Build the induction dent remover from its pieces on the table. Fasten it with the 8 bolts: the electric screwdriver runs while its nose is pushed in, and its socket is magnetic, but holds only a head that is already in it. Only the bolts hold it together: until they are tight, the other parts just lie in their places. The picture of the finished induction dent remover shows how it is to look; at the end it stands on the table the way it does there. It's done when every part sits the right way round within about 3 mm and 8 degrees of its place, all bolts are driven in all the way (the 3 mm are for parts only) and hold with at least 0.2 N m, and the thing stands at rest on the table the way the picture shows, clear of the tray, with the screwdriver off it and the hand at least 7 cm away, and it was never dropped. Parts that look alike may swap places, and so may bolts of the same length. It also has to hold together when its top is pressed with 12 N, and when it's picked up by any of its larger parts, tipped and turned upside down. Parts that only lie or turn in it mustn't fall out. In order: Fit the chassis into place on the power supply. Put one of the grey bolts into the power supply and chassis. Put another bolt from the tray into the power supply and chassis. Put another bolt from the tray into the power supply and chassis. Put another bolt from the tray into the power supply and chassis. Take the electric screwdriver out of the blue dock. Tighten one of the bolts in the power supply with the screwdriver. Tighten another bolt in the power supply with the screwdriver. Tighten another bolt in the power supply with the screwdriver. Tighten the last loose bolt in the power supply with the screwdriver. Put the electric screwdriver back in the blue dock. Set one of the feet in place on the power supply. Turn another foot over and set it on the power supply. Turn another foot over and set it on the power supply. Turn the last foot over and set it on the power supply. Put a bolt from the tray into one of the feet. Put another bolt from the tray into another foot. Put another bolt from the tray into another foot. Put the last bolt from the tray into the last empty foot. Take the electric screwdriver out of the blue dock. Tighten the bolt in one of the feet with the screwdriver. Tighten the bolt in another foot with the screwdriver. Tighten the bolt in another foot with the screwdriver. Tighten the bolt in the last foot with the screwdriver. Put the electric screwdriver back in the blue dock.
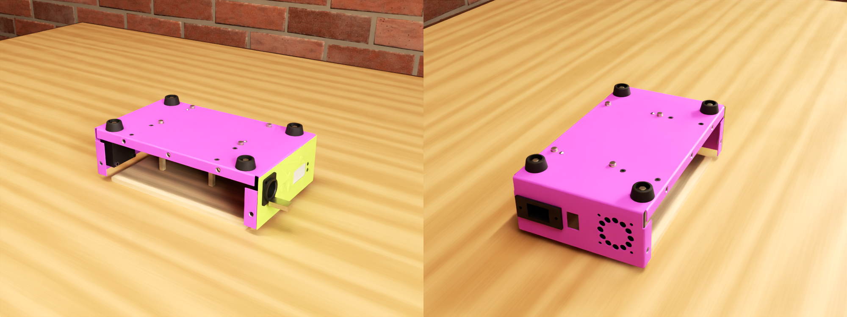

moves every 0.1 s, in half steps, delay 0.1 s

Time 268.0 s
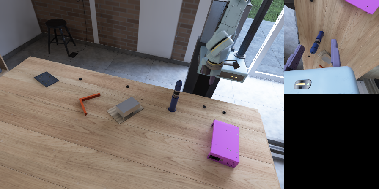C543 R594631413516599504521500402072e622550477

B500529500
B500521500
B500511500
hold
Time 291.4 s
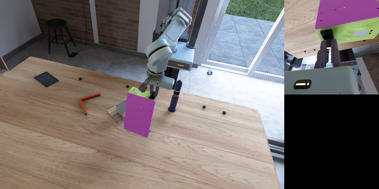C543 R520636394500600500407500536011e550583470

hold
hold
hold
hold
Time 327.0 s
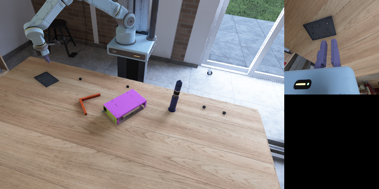C543 R362668490506599508579501438011e412573529

R448526525499482501500
R458528521499486501500
R469526515499490501500
R479528510499492501500
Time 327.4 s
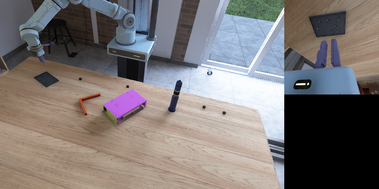C543 R353673494505600508585501447011e407578531

R489522506
R496518504
hold
R500502500
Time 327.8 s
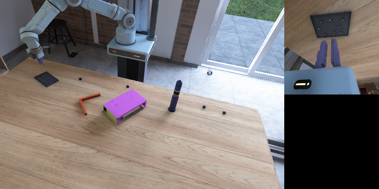C543 R351678495504600508586501449011e404582532

hold
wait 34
R500494500500498500500
R500484500499496501500
R500476500496492501500
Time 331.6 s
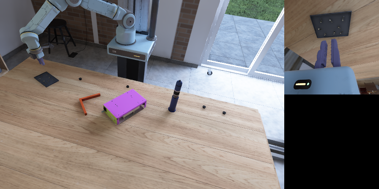C543 R351677495504600508586501449011e404582532

R503476500493484504500
R503484500487478507500
R504496499483472506500
R503512500480468506500
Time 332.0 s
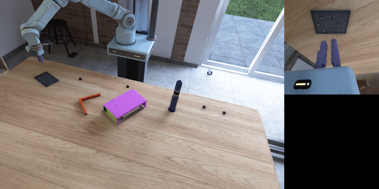C543 R351672495499600501592501462011e405575537

R504530499479464507500
R507544498479466505500
R506558500482470502500
R503560500487478502500
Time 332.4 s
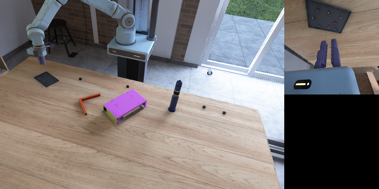C543 R353680495497599485599501486011e399577545

R503558500490486502500
R503548500494492500500
R501540501497496500500
R503534500497498500500
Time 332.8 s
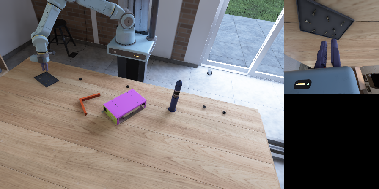C543 R353691495499598479600501496011e394585546

R500524500
R499516501
hold
hold
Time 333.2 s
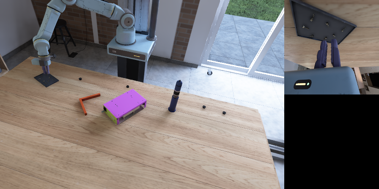C543 R353696495499598478600501497011e393587546

hold
hold
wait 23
R501500501500498500500
R502506507
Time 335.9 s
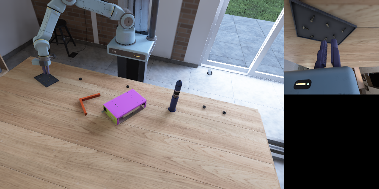C543 R353696495499598478600501497011e393587547

R500514514500498500500
R500522517500496500500
R500526517500494500500
R500528514
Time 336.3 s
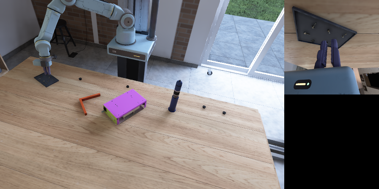C543 R353700498499598478600501500011e392588548

R500526511500498500500
R500522508
R500520506
R500514503
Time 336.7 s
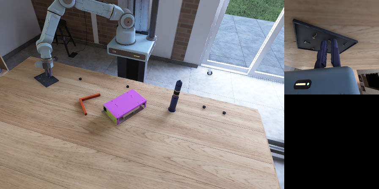C543 R353705500499598478600501501011e389593549

R500510500
hold
R500502500
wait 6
R500502500500500500489
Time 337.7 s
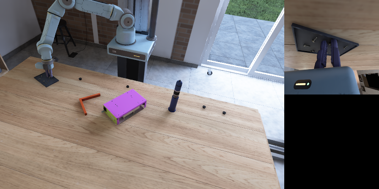C543 R353707500499598478600501501011e389594549

hold
hold
hold
hold
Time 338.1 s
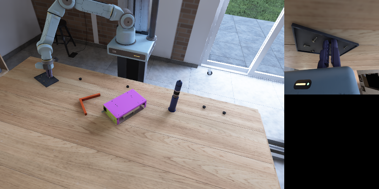C543 R353707500499598478600501501006e389594549

hold
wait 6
R500498500
R500490500
R501478499503500500500
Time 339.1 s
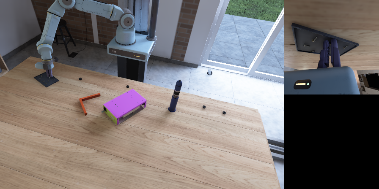C543 R353706500499598478600501501006e389593549

R506470497
R515468495508500500500
R525468494514502500500
R538468487520502500500
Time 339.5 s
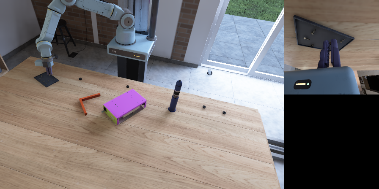C543 R356699499499599484600501501006e394586545

R548470485525504500500
R558474483530506501500
R565476479533506501500
R576476476535510498500
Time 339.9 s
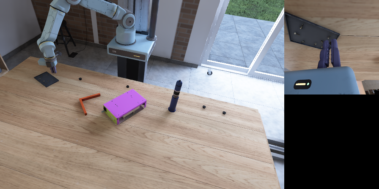C543 R367694496499600502600501497006e403581534

R583478475540514497500
R589478472541516495500
R596478470542518494500
R599480470541522492500
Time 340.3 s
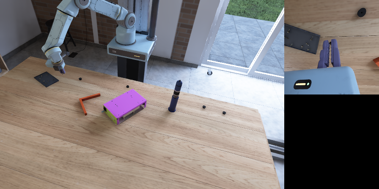C543 R387688490505594533599501485006e423580513

R600484469538526492500
R601486467537530491500
R603486466534532488500
R601488464531536485500
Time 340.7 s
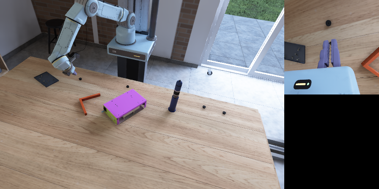C543 R409684483520582554593501464006e433586503

R600488463529538484500
R604490461525542483500
R608492460522546483500
R607490459520548483500
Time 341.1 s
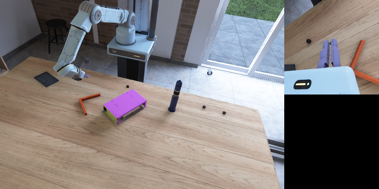C543 R432682475546567558578501438006e438592497

R605492457517552480500
R604492456514554480500
R597492457511554483500
R594494457507556484500
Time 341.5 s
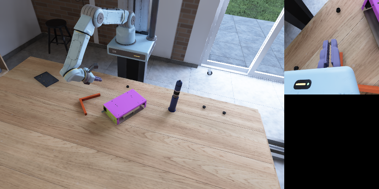C543 R454680466573554542549501413006e441594495

R588496457504556484500
R586500458501556487500
R584502456503558489500
R581502459501556490500
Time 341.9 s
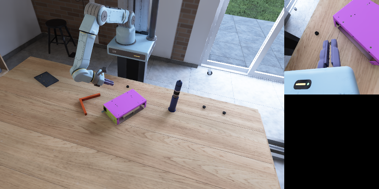C543 R473680457589545509510501400006e447590495

R576502462498556493500
R566504464497554494500
R557506466499550496500
R548508471499544496500
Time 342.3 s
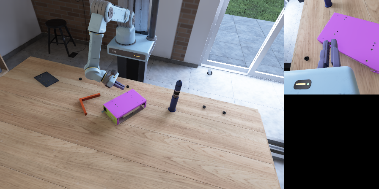C543 R488680449588540473471500404006e455586494

R542510477499538499500
R534512480499534499500
R527514484500528500500
R520514488500520500500
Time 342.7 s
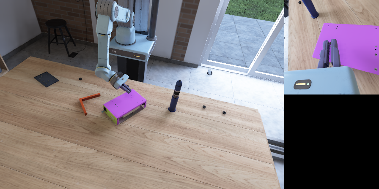C543 R496683444579539452448500414006e461585493

R515514493500514500500
R510512496500508500500
hold
hold
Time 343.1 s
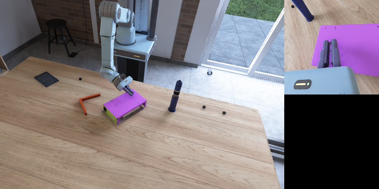C543 R498685443575539447443500418006e464587492

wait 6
R500502500
R499504499
R497506497
R497506500
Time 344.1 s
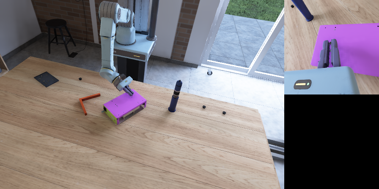C543 R498685443576539447443500418006e463587492

R499506501
R500506500
R500506497
R500506500
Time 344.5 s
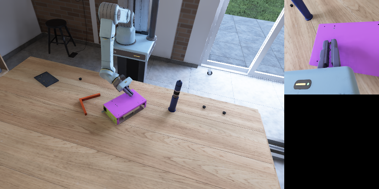C543 R497687443576539447443500418006e463588491

R500506500
R500506500
R500506500
R500504500
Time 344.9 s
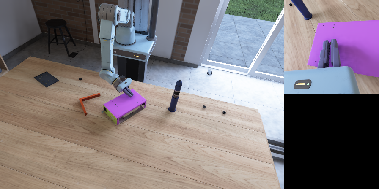C543 R497688443576539447443500418006e463590491

R500504500
R500504500
hold
hold
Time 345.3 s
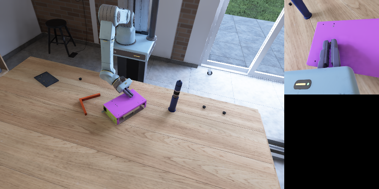C543 R497689443576539447443500418006e463590490

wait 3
R500502500500500500514
R500502500500500500505
R500500500
hold
